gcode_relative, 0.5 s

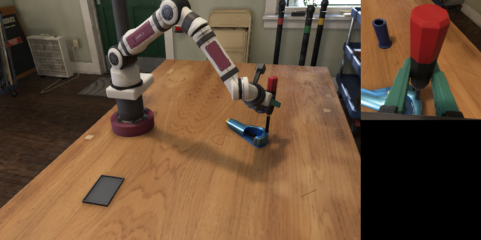R 522 29 142, 37 77 -51, 90 -43 0, 28. Camera 508 -885 581, -29 82 -49, 95 30 -5

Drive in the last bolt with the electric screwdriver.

G91 G1 X0.0 Y0.0 Z0.3 A0.0 B0.0 C0.0 S0.2
